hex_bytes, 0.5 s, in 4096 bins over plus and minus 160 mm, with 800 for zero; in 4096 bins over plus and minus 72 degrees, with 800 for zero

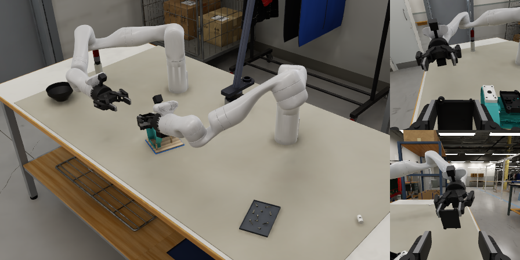R -322 875 1551, 70 0 -72, -72 0 -70, 61. L -210 881 1453, -57 28 77, 82 12 56, 46. Camera 1095, -2 54 84, 100 4 0

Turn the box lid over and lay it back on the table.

8058048F88008008004A09BC71E9068C496B740951
